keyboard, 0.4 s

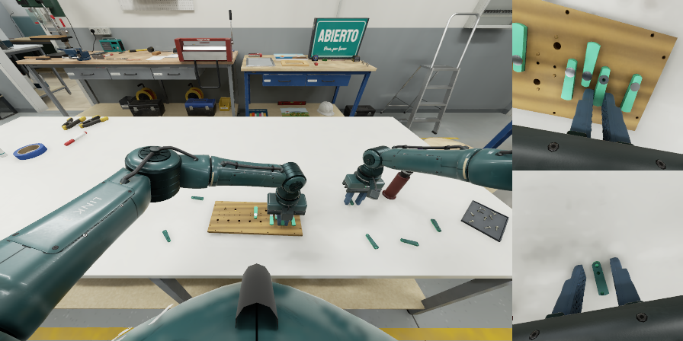R 364 532 419, 0 100 -1, -100 0 2, 32. L 89 521 325, 0 100 1, 100 0 -3, 13. Base. Head 0 42. Camera 546, 0 67 74, 100 0 0

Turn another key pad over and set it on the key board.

R> x32 L> x13
